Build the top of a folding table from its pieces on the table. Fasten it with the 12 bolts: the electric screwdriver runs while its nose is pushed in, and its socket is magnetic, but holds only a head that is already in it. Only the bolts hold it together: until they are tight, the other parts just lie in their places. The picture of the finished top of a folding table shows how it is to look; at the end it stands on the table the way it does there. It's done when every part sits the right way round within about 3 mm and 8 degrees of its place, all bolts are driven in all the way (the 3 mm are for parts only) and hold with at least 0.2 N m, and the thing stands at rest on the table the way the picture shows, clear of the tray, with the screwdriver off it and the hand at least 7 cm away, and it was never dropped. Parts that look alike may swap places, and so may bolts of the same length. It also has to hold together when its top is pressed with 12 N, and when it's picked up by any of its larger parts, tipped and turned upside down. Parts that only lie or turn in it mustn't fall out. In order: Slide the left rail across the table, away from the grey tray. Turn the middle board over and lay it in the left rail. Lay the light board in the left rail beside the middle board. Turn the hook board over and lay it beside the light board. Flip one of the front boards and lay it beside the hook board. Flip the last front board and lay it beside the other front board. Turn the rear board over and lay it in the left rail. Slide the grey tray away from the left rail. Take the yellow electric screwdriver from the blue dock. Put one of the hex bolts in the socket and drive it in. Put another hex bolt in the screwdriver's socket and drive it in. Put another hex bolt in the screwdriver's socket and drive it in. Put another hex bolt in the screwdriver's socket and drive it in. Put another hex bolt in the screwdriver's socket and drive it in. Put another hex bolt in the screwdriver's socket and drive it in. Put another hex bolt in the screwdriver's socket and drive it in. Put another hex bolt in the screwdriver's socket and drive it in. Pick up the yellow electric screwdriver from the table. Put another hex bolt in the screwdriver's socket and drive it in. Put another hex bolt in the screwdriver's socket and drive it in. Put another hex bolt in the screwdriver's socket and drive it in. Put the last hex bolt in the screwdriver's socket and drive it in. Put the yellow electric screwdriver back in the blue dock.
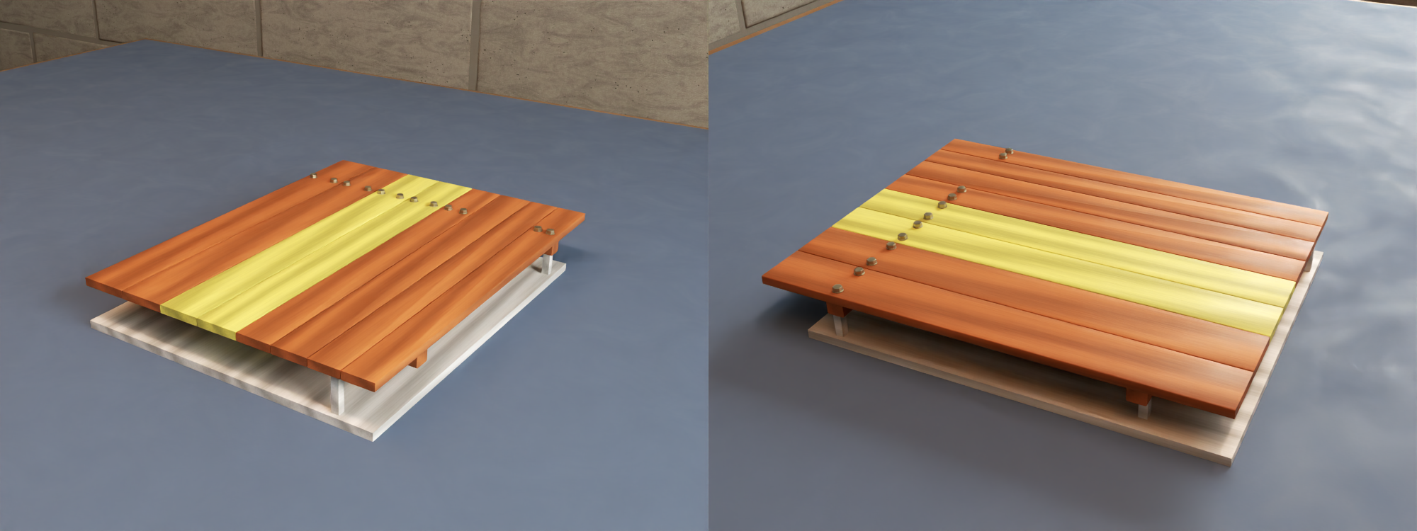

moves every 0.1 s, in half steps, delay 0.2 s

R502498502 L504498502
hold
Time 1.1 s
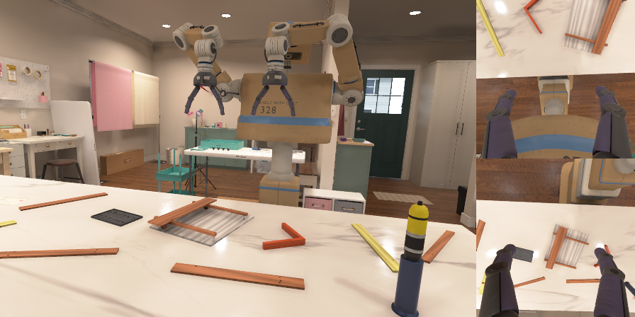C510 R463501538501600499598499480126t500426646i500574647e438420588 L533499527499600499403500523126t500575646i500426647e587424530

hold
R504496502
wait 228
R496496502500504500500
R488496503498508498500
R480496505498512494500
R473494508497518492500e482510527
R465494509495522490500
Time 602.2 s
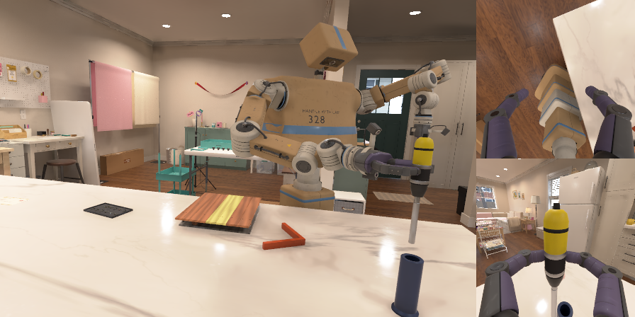C510 R591529391550501413413497450025t500478630i500520630e504521475 L669541527500600499456499410092t500557646i500449647e703453564

R536498580500478500500 L435460467500396500500t500492500i500512500e443464462
R538500579500478500500 L437462469500398500500t500492500i500505500
R540500581500478500500 L437460467500396500500t500492500i500505500
R540496579500478500500 L440462470500400500500t500492500i500504500e444476472
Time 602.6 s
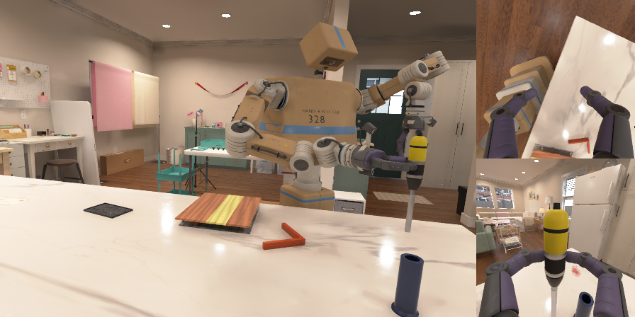C510 R599529407562501422422497438025t500478630i500520630e500522477 L655533518501600500526499403069t500548646i500463647e692446555

R538498579500478500500 L446466474498410500500t500489500
R538498581500478500500 L452470476498420500500t500497499i500506499e454486479
R540496577500478500500 L460476481500436502500t500491498i500516496e461486485
R542496577500478500500 L473482486500452502500t500485496i500525493e465484493
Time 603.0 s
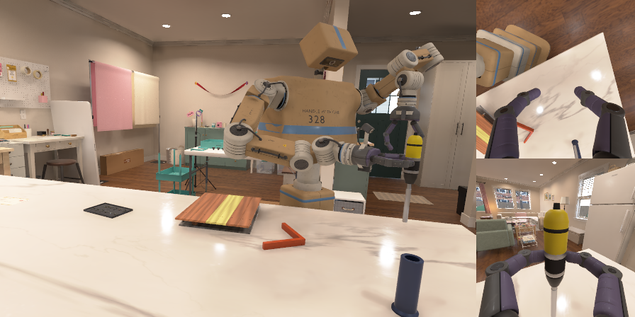C510 R606530422572502431431497428025t500478630i500520630e498524478 L644527509502600501580499439055t500539646i500467647e680441549

R540498577502478500500i500479489 L483488491498468500500t500486497i500519495
R540500579502478500500 L490492497498480500500t500503502i500488503
R540498579500478500500e516504497 L496494500
R538498579500478500500
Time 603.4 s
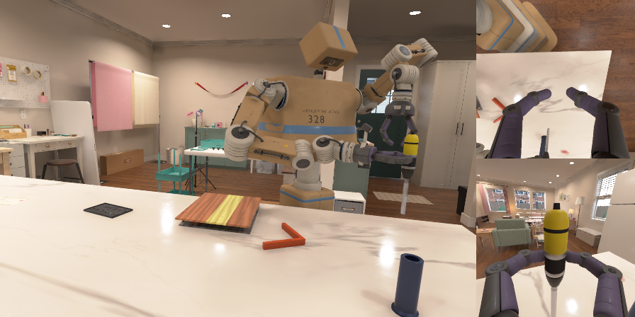C510 R614530439582502443443498418025t500478630i500520630e500525479 L637522504501600501598499479023t500525644i500486642e673438547

R540496579500478500500
R540498581500478502500
R538498579500478500500
R538498577500478500500e528504496
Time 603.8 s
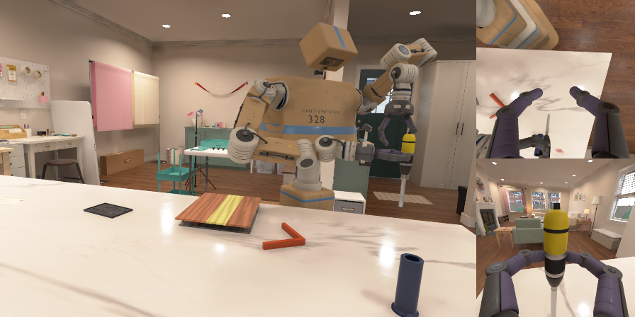C510 R624531458591502459459498409025t500478630i500520630e503527480 L636522503501600501599499485044t500531646i500470646e673439547

R536498574500480500500
R531500566500482500500t500513493
R526500556502484500500
R521498543500488502500
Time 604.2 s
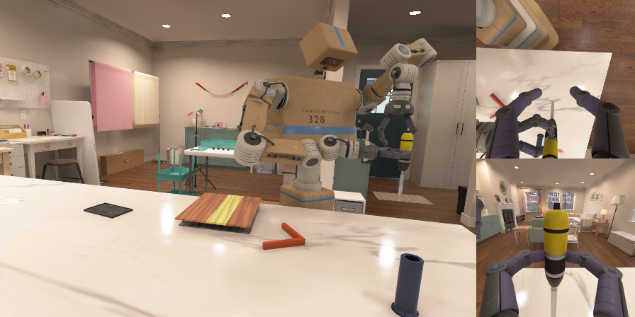C510 R631531475596502473473498404025t500478630i500520630e509529480 L636522503501600501599499485045t500532646i500470646e673439547

R515498533500492502500
R510498521500494500500
R505498512
R500496506
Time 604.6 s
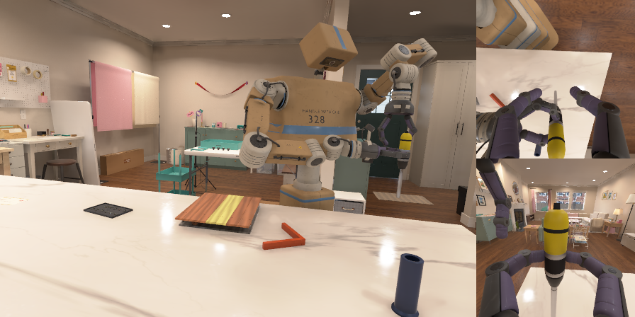C510 R636532484598503482482499402025t500478630i500520630e513531480 L636522503501600501599499485045t500532646i500470646e673439547

hold
hold
hold
hold
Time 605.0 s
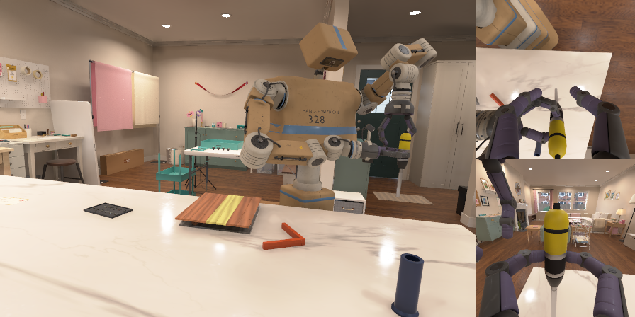C510 R636532486599503483484499401025t500478630i500520630e513531480 L636522503501600501599499485045t500532646i500470646e673439547

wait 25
L498498500
L497498490
L496500476
L493502458
L490504447500500500500
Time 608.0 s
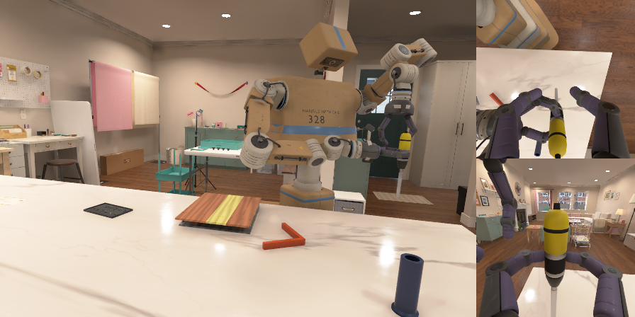C510 R637532486599503483484499401025t500478630i500520630e513531480 L636522502501600501599499484045t500532646i500470646e672439546

L487504439
L489506439500500500500
R500496502 L490514449
L491522465
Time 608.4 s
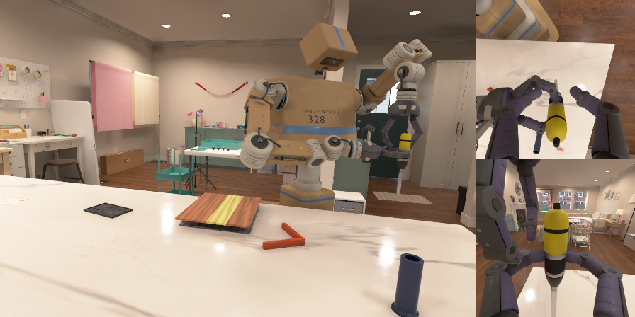C510 R636532486599503483484499401025t500478630i500520630e513531480 L634523491501600502599499485045t500532646i500470646e663441540

L497530484
L500532496
L500528502
L500518504
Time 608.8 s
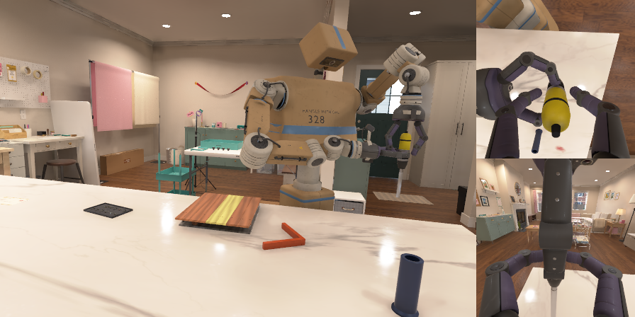C510 R636532485599503483483499401025t500478630i500520630e513531480 L632528482501600502599499484045t500532646i500470646e655447535

L500510504
L500504502
L500500502500500502500
L500500504
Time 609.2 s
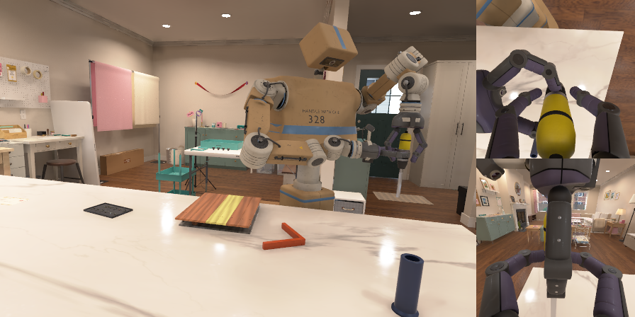C510 R636532486599503483484499401025t500478630i500520630e513531480 L632533482501600502599499484045t500532646i500470646e657449534

hold
hold
hold
hold
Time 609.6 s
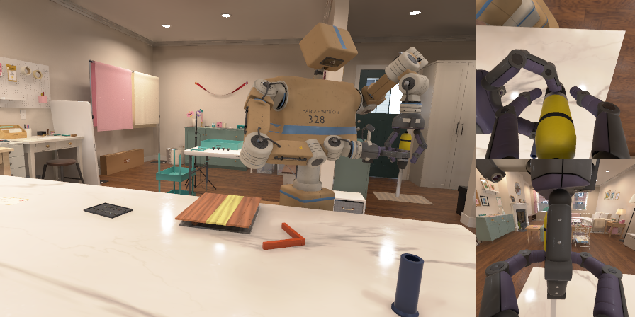C510 R636532486599503483484499401025t500478630i500520630e513531480 L632533482500600502599500484045t500532646i500470646e657450534

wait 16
Lt500494499i500505500
hold
Lt500495500
Lt500496500i500504500
Lt500496500i500504500
Lt500495500i500504500
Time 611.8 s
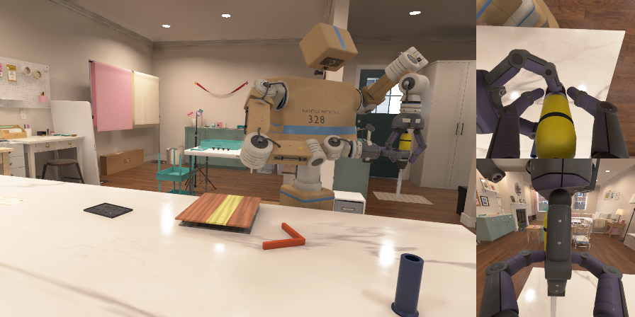C510 R636532486599503483484499401025t500478630i500520630e513531480 L632533482500600502599500484036t500526646i500474646e657450534

Lt500496500i500504500
Lt500501500i500501500
Lt500492497i500512496
Lt500483493i500525490
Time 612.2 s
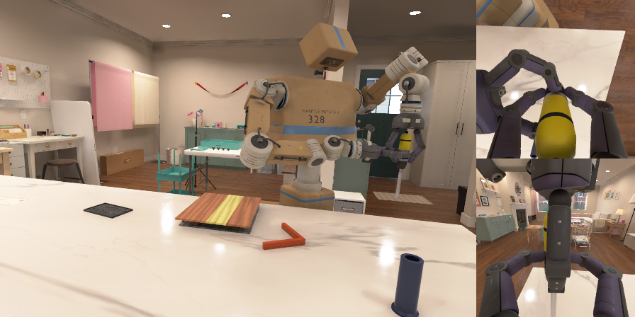C510 R636532486599503483484499401025t500478630i500520630e513531480 L632533482500600502599500484029t500523646i500477647e657450534

Lt500476490i500533484
hold
Lt500477490i500532484
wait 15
Rt500510495i500483492
Rt500503498i500494498
Rt500499500i500501500
Rt500497500i500503500
Rt500495501i500504500
Rt500490501i500510500
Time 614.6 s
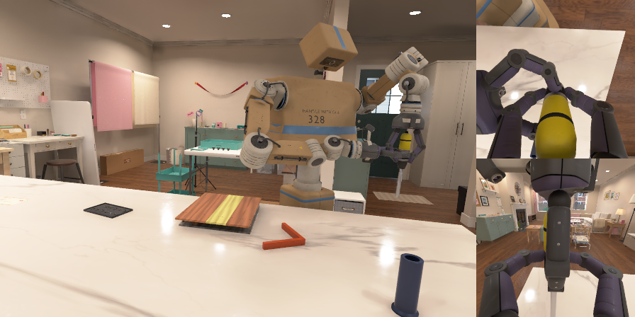C510 R636532485599503483483499401027t500477630i500521630e513531480 L632533482500600502599500485025t500521645i500479646e657450534

Rt500492501
R500500504t500496500
Ri500502500
Rt500501499
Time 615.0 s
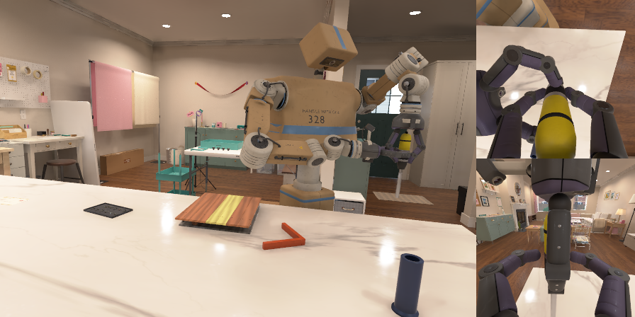C510 R636531486599503484484499401044t500468631i500529630e513531480 L632533482500600502599500484025t500521645i500479646e657450533

hold
R498498502
R492498503
R480498505 L500494504
R467496509e470492498 L500492504
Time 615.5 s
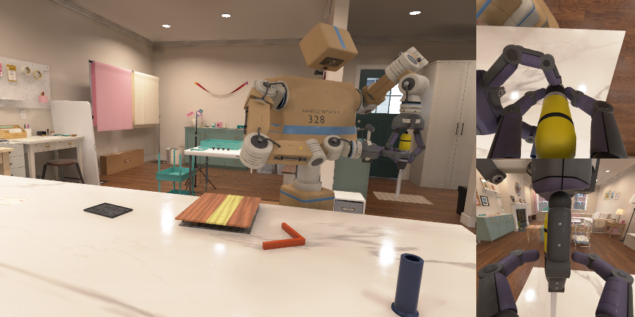C510 R636532486599503484484499401046t500468630i500531630e513531480 L632533482500600502599500484025t500521645i500479646e657450533

R451496512 L500488504
R443496512 L500488504
R445496514 L500488502
R455496511 L500488502
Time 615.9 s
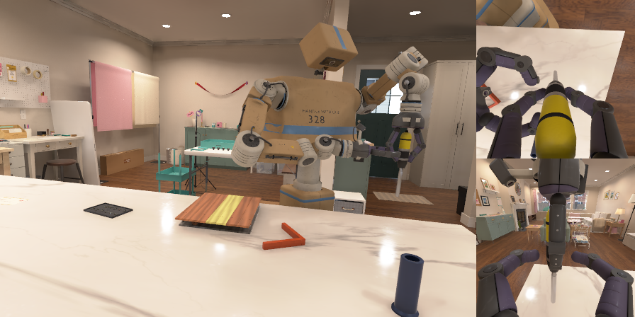C510 R628532487599503483483499401046t500468630i500531630e506530481 L632532482500600502599500484025t500521645i500479646e657450534

R474498506
R488498505 L502494504
hold
hold
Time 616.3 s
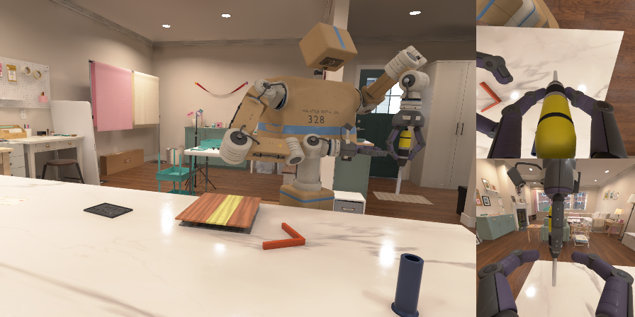C510 R619531488599503483483499401046t500468630i500531630e497528483 L632531481500600502599500484025t500521645i500479646e656449534

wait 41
Rt500502500i500497500
R498500502494498500500t500511500i500488500 L503488508500490500500
R498500500484494501500 L505476514500478500500
R494500496470490504500t500512500i500488500 L512460523500458500500
R489502491458484507500t500508500i500488500 L516444531500438498500e518464525
